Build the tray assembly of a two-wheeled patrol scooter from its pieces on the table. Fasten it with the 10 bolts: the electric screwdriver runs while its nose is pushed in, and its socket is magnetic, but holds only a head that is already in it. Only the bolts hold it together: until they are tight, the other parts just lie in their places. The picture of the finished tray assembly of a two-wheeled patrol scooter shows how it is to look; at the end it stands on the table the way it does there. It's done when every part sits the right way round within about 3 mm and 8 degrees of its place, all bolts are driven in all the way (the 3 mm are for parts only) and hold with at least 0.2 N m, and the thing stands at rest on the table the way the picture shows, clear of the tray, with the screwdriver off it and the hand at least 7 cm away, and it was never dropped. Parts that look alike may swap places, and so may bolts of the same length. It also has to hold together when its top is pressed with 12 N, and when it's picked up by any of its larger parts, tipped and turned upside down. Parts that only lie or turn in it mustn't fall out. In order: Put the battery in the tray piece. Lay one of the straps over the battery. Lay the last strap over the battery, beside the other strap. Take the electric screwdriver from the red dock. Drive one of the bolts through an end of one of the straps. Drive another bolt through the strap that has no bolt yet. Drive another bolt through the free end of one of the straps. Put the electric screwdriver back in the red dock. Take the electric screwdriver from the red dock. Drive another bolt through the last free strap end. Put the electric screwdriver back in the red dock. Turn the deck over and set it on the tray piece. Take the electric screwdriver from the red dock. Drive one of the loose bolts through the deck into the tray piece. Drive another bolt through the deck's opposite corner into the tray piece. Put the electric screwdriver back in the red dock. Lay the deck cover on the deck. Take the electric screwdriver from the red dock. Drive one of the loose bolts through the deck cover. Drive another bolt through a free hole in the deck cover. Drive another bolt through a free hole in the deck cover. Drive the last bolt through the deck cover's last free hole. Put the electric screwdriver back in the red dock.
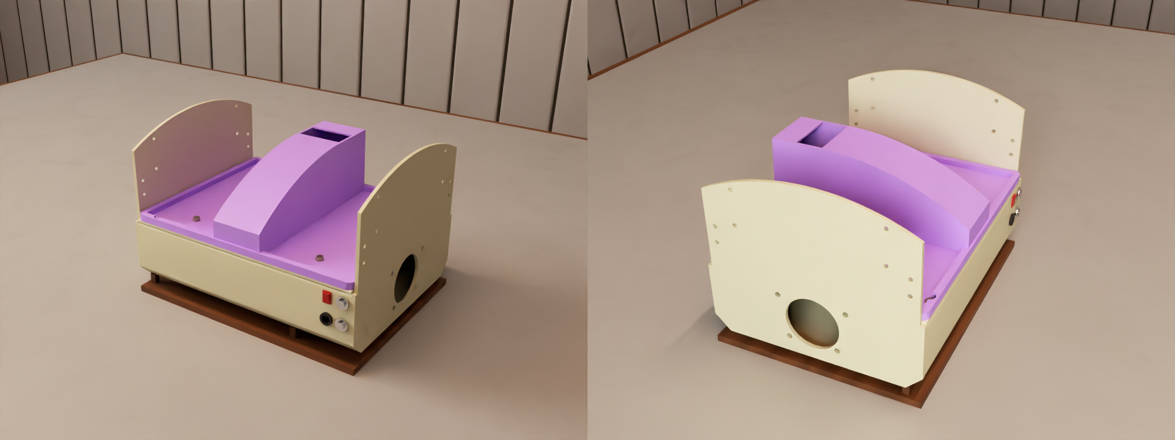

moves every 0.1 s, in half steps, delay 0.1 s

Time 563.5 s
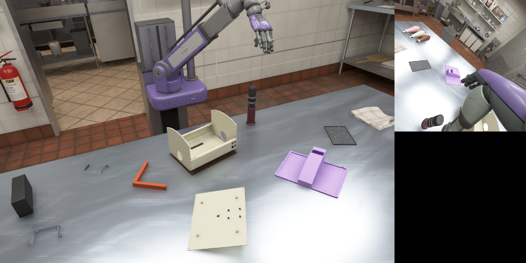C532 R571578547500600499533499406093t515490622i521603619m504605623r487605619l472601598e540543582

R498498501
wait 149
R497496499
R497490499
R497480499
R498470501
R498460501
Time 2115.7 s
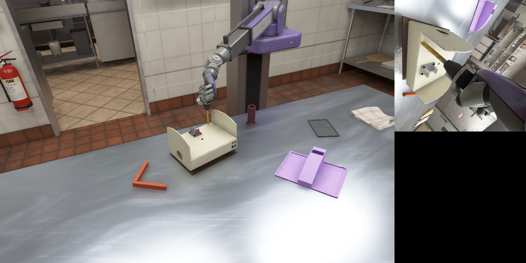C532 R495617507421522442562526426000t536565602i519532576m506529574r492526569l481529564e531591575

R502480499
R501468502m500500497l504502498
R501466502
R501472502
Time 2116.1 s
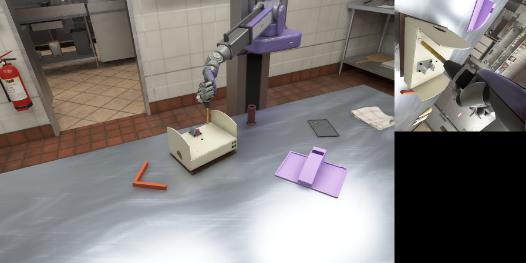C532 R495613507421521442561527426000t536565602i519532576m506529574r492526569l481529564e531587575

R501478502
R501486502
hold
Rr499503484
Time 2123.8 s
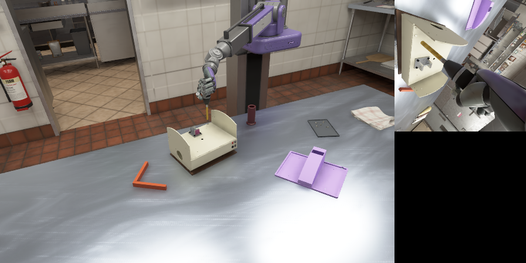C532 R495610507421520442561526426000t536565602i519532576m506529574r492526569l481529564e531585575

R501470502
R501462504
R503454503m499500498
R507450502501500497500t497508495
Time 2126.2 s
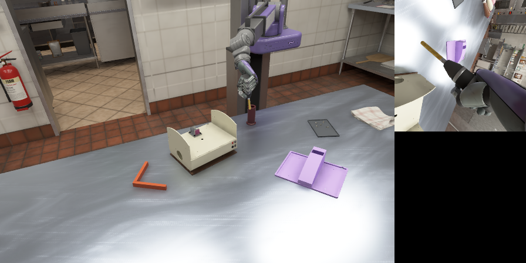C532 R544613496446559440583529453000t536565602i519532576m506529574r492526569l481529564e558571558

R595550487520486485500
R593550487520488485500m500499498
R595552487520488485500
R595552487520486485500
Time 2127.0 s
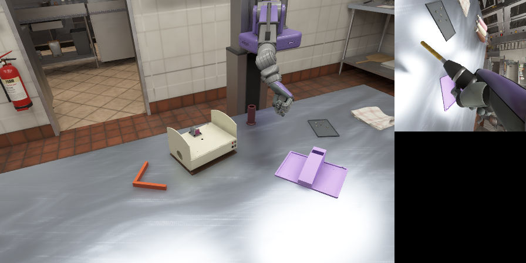C532 R580634490467580450594522474000t536565602i519532576m506529574r492526569l481529564e575583543

R597550492518488485500
R595550495520488485500
R595548495518488485500
R595548495518488485500
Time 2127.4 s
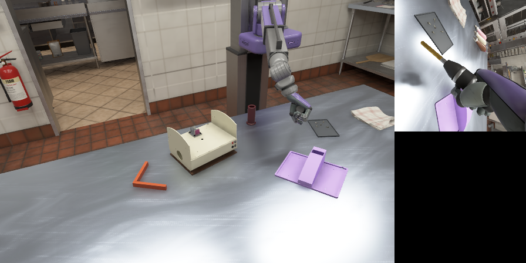C532 R602647489480589460598515485000t536565602i519532576m505529574r492526569l481529564e589593532

R594550498518488485500
R588548498516488486500
R576544500513490489500
R559536501512492492500i501498476
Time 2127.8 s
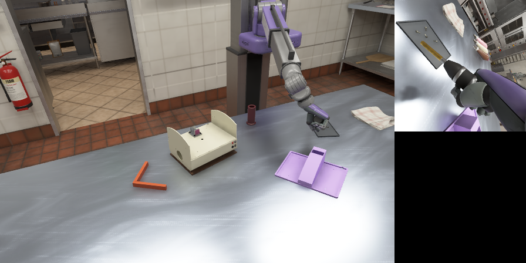C532 R621658488491595469600508494000t536565602i519532576m505529574r492526569l481529564e600603525

R537524502508496493500
R518514502
R507502502501498497500
hold
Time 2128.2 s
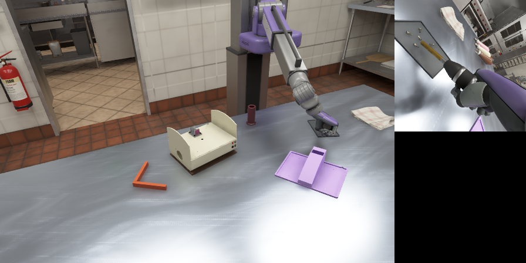C532 R628663488495596473600505497000t536565602i519531576m505529574r492526569l481529564e603607522

hold
hold
R499496503
Ri500499476m500501498
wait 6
Rm500500498
hold
hold
hold
hold
Rm500499497
hold
hold
hold
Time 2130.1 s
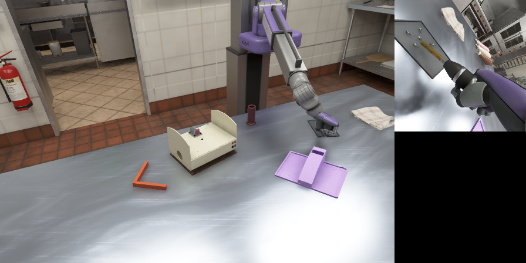C532 R628663488495596473600504498000t536566601i519531576m506529574r492526569l481529564e603607522

hold
hold
Rm501500498
hold
Rt497509495
hold
Ri500499476m500500498
hold
hold
hold
hold
hold
Rt498508494m499500498
hold
hold
hold
Rt498508496
hold
hold
Rm501500498
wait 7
Rt497508494
hold
hold
hold
Rm500501497
hold
Rt498507496
hold
hold
hold
Rm499500498
hold
hold
R499498503503502501500
R499504509504508501500
R498510513506512498500m501499497
R498514518505514496500
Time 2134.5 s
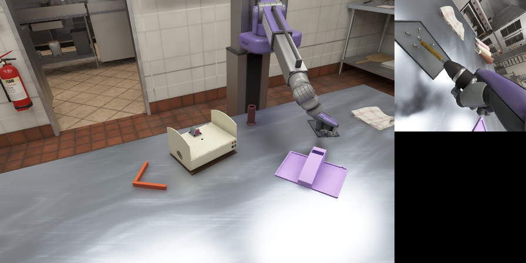C532 R628665489494597475600505494000t536566602i519531576m505529574r492526569l481529564e604608524

R497514516504512499500
R498512513
R501506508502502499500
R503502508
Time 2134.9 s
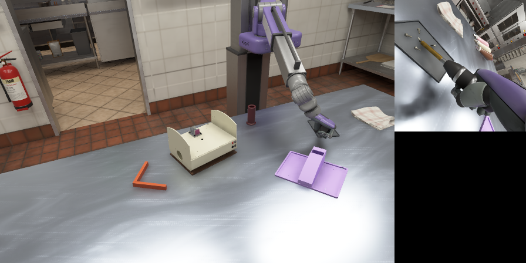C532 R628668492493597477599504488000t536566602i519531576m506529574r492526569l481529564e603610526

R504498511
R505496515m500500498
R506496519
R508496525
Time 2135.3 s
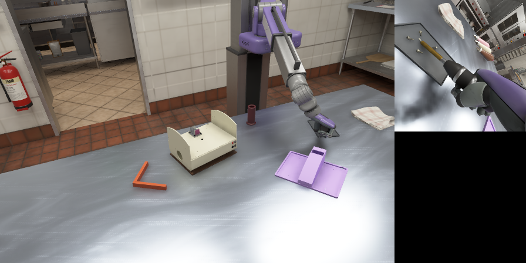C532 R629668494494597477599504488000t536566602i519531576m506529574r492526569l481529564e604611529

R510496530
R511496532
R509496533500502500500t498507496
R503496528500504500500
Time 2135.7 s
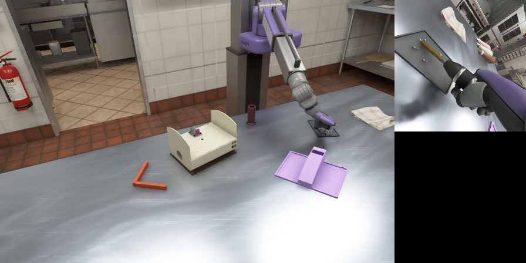C532 R631668500494597477599504488000t536566602i519531576m506529574r492526569l481529564e606610535

R496496527500510500500
R484496522502516499500
R475496519502520499500
R472498518500524500500
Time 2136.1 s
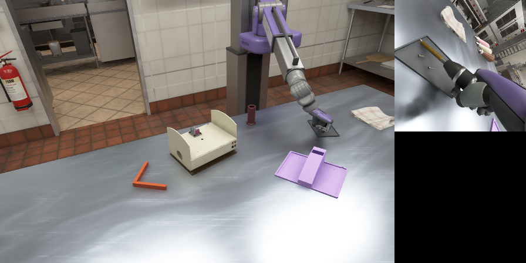C532 R628668504491597478598504478000t536565602i519531576m506529574r492526569l481529564e605610541

R473498520500524500500
R473496520500524500500
R473496520500522500500
R474496522500524500500
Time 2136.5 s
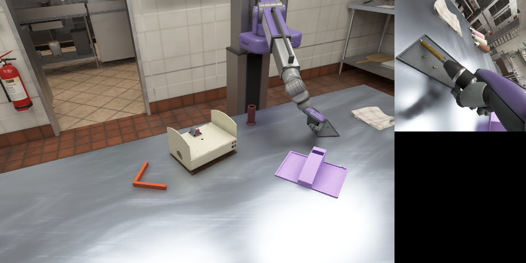C532 R623668508488597479593503462000t536565602i519531576m506529574r492526569l481529565e603610548

R476496523500524500500
R477494525500524500500
R479494524501522502500t497507496i501498476
R479496524501524502500
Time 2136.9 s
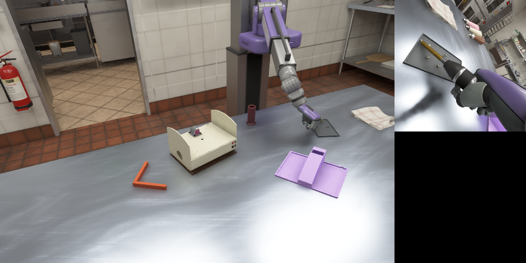C532 R618668512485597482585503447000t536565602i519531576m506529574r492526569l481529564e601610556

R479496526500524500500
R480496528500524500500
R482496527500522500500
R484496529500522500500
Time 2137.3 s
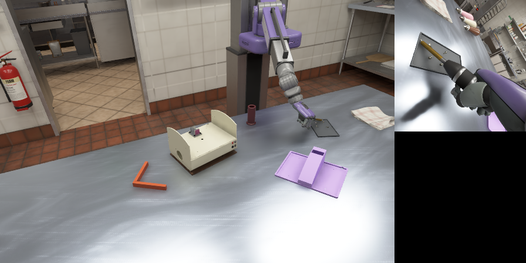C532 R614668517482597484575503434000t536565602i519531576m506529574r492526569l481529564e601609564

R486496528500524500500
R487496530500524500500
R487496530500524500500i500499476
R487496530502522499500
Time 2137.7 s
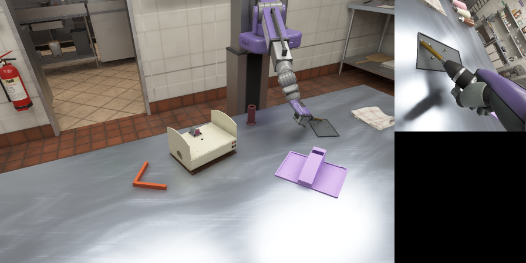C532 R611668523479597487563503423000t536565602i519531576m506529574r492526569l481529564e602609572

R487496530502522499500
R487498530500524500500
R493496530500524500500
R500496525500518500500
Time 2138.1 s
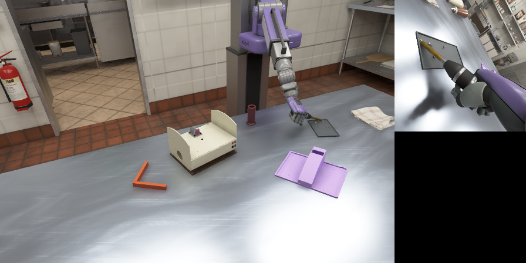C532 R609668529478597491550503413000t536565602i519531576m506529574r492526569l481529564e604609579

R506496519500514500500t498506496m500501497
R513498513
R513498506
R508496504t498507496
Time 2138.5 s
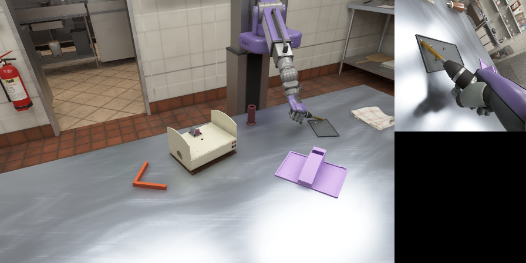C532 R611668532477597492544503410000t536565602i519531576m506529574r492526569l481529565e607608582

hold
R501496502m500500498
hold
hold
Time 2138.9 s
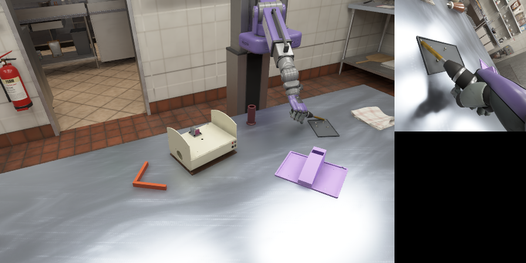C532 R612668532477597492544503410000t536565602i519531576m505529574r492526569l481529565e607608582

hold
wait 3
R503498501
R505498503m500499497
R505498503
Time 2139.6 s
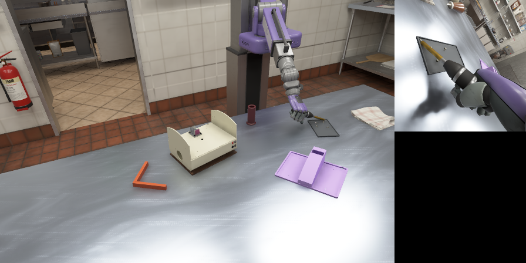C532 R612668532477597492544503410000t536565602i519531576m505529574r492526569l481529565e608608582

R504498501
R503498501
hold
Rm500500498
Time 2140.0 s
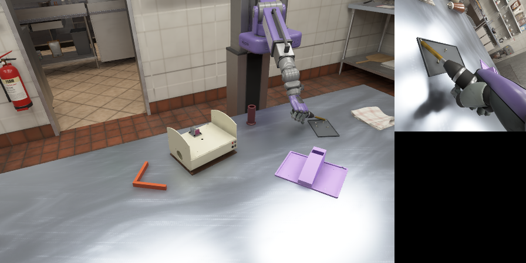C532 R613668532477597492544503410000t536565602i519531576m505529574r492526569l481529565e608608582

hold
hold
hold
hold
Rt498508495
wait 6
R501496502
R501496504506502500500
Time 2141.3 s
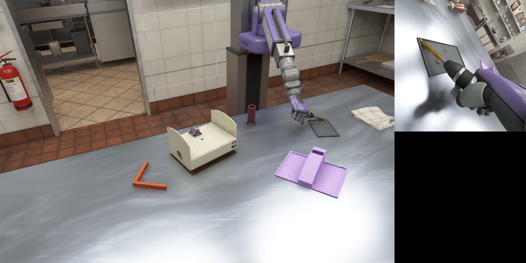C532 R613668532477597492544503410000t536565602i519531576m505529574r492526569l481529565e608608582

R500498506511504502500
R500498506514506504500r500503484
R499496509518506504500
R499496511523510505500
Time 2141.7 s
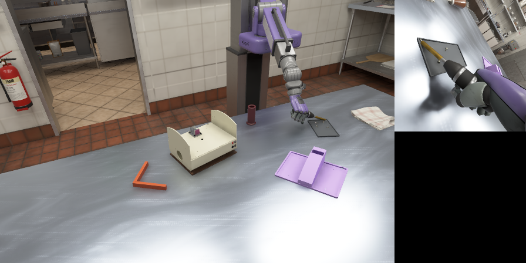C532 R613668533476597502540512409000t536565602i519531576m505529574r492526569l481529565e610607579

R498496513527512506500
R498496513532514506500
R498494513532514506500
R498494513532514508500
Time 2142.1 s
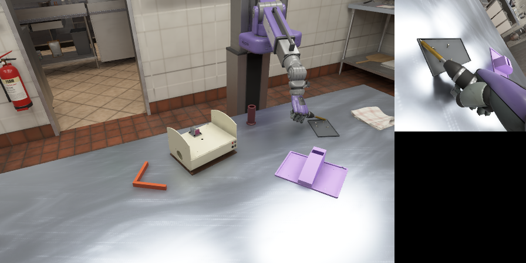C532 R612668536474593524530532410000t536565602i519531576m505529574r492526569l481529565e612604571

R499494515532514508500
R500492513532514506500r499503484
R498492513532512506500
R500492513532512508500
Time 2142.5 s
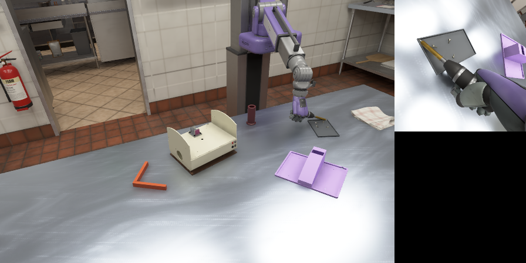C532 R612667540474585546520552417000t536565602i519531576m505529574r492526569l481529565e615602562

R500490513530514509500
R502490512530514509500i500499476
R500490513532512506500
R499490511532512506500
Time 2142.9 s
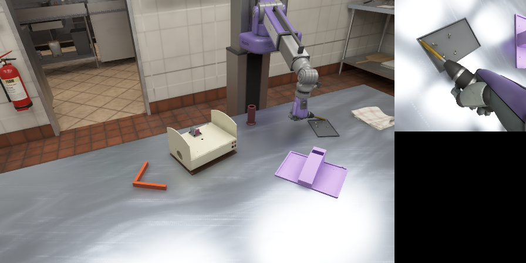C532 R613665543476571566509569428000t536565602i519531576m505529574r492526569l481529565e616603553

R499490511532512508500m501501498
R504490511532512508500
R504488511532514506500t497508496
R503488509530512507500
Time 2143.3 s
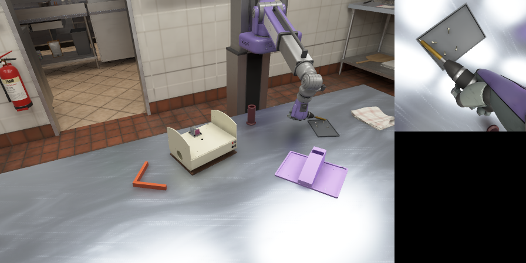C532 R613662545481554582499583445000t536565602i519531576m506529574r492526569l481529565e617605543

R503488509530512507500m500500497
Rt497508495
R501496504508502504500
hold
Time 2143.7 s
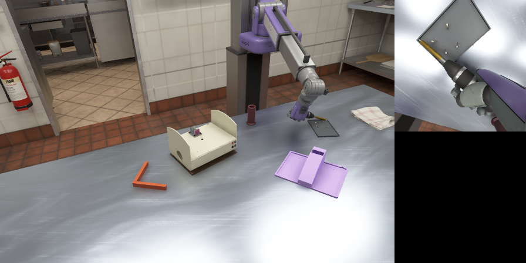C532 R614661546485542590494590457000t536565603i519531576m506529574r492526569l481529565e617608537

hold
R499498503500498500500
Rm499499497
Rr499502483
hold
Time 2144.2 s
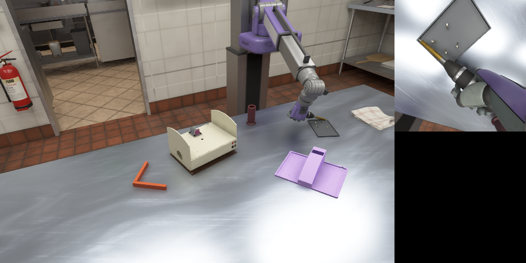C532 R614661546486542590494590457000t536565602i519531576m505529574r492526569l481529565e617608537

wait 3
R498496501t498508494
R496494499l504501497
R491494499m501500498
R487492498
R487494498t498507496
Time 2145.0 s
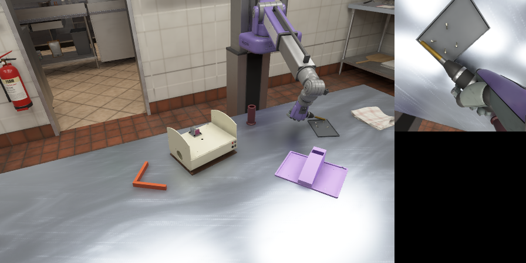C532 R613660546485541590494590457000t536566601i519531576m506529574r492526569l481529564e616607536

R489494499
R494496500l503501498
Rl504501498
hold
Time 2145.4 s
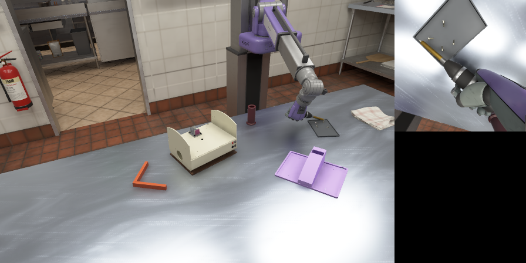C532 R611660546485541590494590457000t536566602i519531576m506529574r492526568l481529564e615607536

Rl503501498
R501496502497500499500m500500498l504501498
hold
Rl504501498
R498498501t498507496
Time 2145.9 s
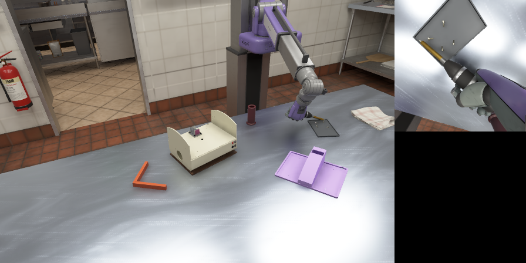C532 R611660546485542590494590457000t536566602i519531576m506529574r491526568l481529564e615607536

hold
Rr500503484
hold
Rm499500498
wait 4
Rm501500498
Rl504502498
hold
hold
Ri501499476r499503484
Rl504501498
hold
hold
hold
Ri500499476
Rt497506496
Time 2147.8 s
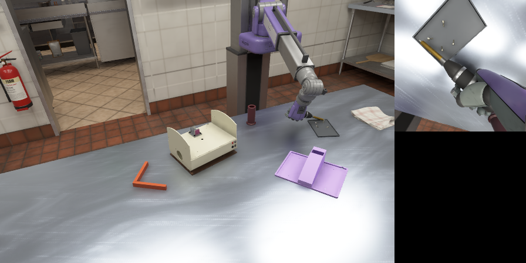C532 R611660545485542590494590457000t536565602i519531576m506529574r492526569l481529564e615607536

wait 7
Rm499500497
Rt498507496
hold
hold
hold
Rm501500498
hold
hold
hold
Rl504500498
Rl504501498
hold
Rr499503485
hold
hold
hold
hold
hold
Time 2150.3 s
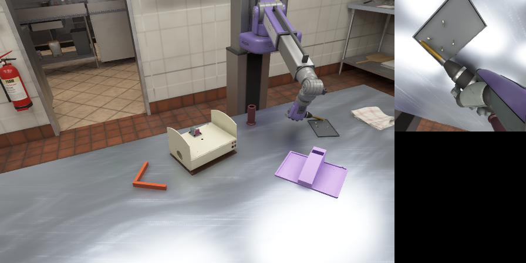C532 R611660545485542590494590457000t536565602i519531576m506529574r492526569l481529564e615607536

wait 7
Rm499500498
hold
hold
hold
hold
Rm501500498
hold
Rt498508496
R501494502
R500490500r500503484
R500484500
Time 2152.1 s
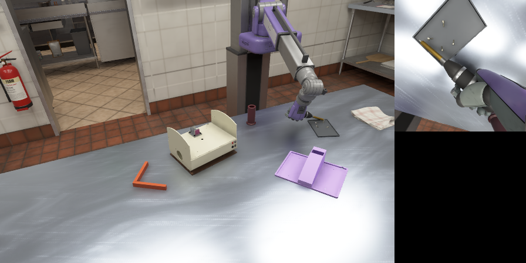C532 R611659546485542590494590457000t536565603i519531576m506529574r492526569l481529564e615606536

R499480503
R499476503
R499472503
R498472501
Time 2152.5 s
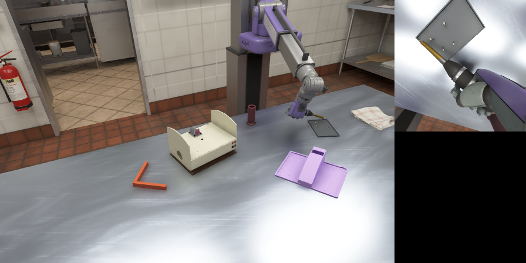C532 R611656546485542590494590457000t537565603i519531576m506529574r492526569l481529564e615603537

R499476503t497508494
R501482502r499503484
R501486502
Rm500499497
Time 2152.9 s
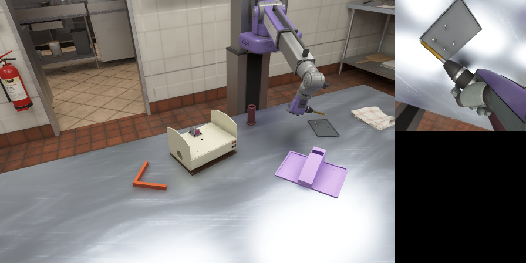C532 R612652546485542590494590457000t536566601i519531576m506529574r492526569l481529564e615600537

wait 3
Rt498507496
hold
Rm500500498
hold
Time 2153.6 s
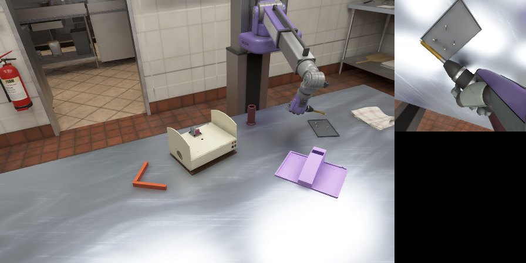C532 R612652546485542590494590457000t536566602i519531576m506529574r492526569l481529564e615600537

hold
B500495500
B501483500
B503469500
Rl504502498 B504458500
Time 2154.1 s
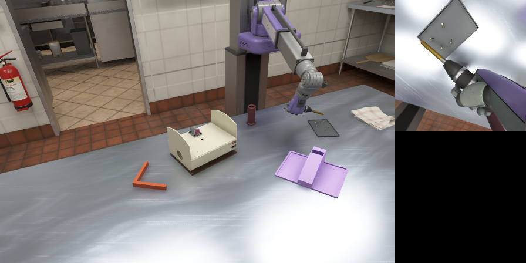C532 R605651543484542589493590457000t536566602i519531576m506529574r492526569l481529564e609600534

R496498499 B504449500
B504442501
B505440501
Rl504501498 B505441500
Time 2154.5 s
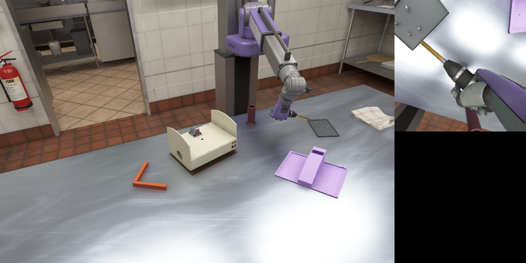C532 R583651533484542590494590457000t536566602i519531576m506529574r492526569l481529565e587600524

B504444500
Rt497507496 B503451500
B503462500
Rm500501497 B502474500
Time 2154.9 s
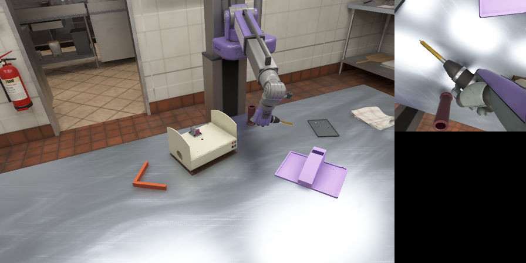C532 R563652524485542590494590457000t536566602i519531576m506529574r492526569l481529565e567600515

B501488500
hold
hold
hold
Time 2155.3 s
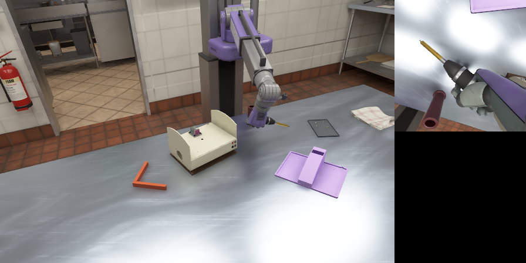C532 R561651522484542590494590457000t536565602i519531576m505529574r492526569l481529565e565600513

hold
Rm500500498
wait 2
Rt498506496
hold
Rm500499497
